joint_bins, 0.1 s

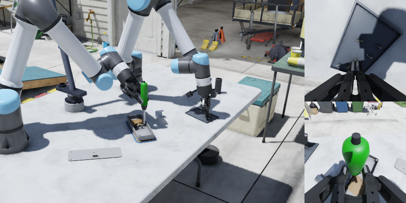R joints 57 23 120 173 135 49, 402 45 148, 79 -9 -61, -10 -100 2, 31. L joints -3 22 121 154 92 9, 606 325 30, 19 5 -98, -22 97 0, 2. Camera 1243 -1134 758, -51 76 -40, 83 56 2

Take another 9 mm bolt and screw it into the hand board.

128 127 128 127 128 128 65 128 128 128 128 128 128 0
